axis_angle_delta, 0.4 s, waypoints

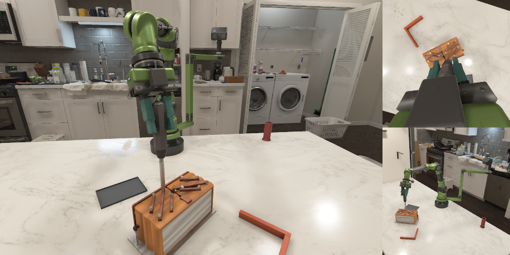R 341 -339 285, 34 -11 -94, -31 -95 0, 33. Camera 634 -599 417, -59 74 -33, 78 62 0

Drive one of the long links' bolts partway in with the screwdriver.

position: 0.1 0.0 -0.7; rotation: 0.26 0.96 -0.05 0.6; gripper: 2.3
